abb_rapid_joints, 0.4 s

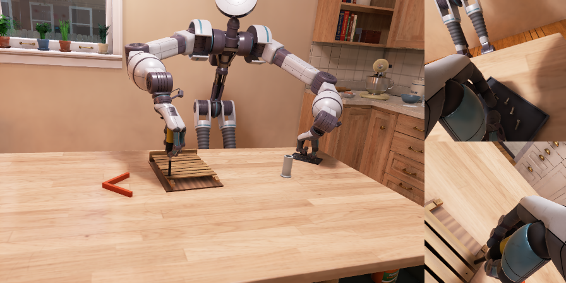R joints 94 52 -79 63 83 -51 -11, 886 -484 142, -8 -9 -99, 94 33 -11, 21, tips 22 38 153, 33 78 155, 9 80 154. L joints 85 34 -82 69 96 -105 -124, 668 255 16, -5 17 -98, 96 29 0, 0, tips 24 -44 133, 27 -73 135, 9 -55 93. Torso joints 489. Base. Camera 2050 -702 539, -91 30 -29, 29 96 8
T_ROB_R: MoveAbsJ [93.7,51.6,-78.9,62.5,83.4,-51.5,-10.9], vmax, fine, tool0;
T_ROB_R: g_MoveTo 20.6;
T_ROB_R: Set_thumb [22.3,38.3,152.6];
T_ROB_R: Set_index [33.5,78.2,154.7];
T_ROB_R: Set_middle [9.5,80.3,153.7];
T_ROB_L: MoveAbsJ [85.2,33.9,-82.5,68.5,95.8,-105.1,-124.4], vmax, fine, tool0;
T_ROB_L: g_MoveTo 0.1;
T_ROB_L: Set_thumb [24.2,-43.5,132.9];
T_ROB_L: Set_index [26.8,-73.4,135.1];
T_ROB_L: Set_middle [8.8,-54.5,92.9];
Set_torso [489.3];
Set_base [0.0,0.0,0.0];

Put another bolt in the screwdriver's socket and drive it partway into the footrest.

T_ROB_R: MoveAbsJ [93.7,51.6,-78.8,62.5,83.5,-51.4,-10.9], vmax, fine, tool0;
T_ROB_R: g_MoveTo 5.4;
T_ROB_R: Set_thumb [22.3,62.3,144.6];
T_ROB_R: Set_index [31.8,69.9,152.4];
T_ROB_R: Set_middle [8.6,66.7,148.1];
T_ROB_L: MoveAbsJ [85.1,33.8,-82.5,68.3,95.6,-104.9,-124.6], vmax, fine, tool0;
T_ROB_L: g_MoveTo 0.0;
T_ROB_L: Set_thumb [23.8,-44.0,133.0];
T_ROB_L: Set_index [26.6,-73.5,135.1];
T_ROB_L: Set_middle [8.8,-54.6,92.3];
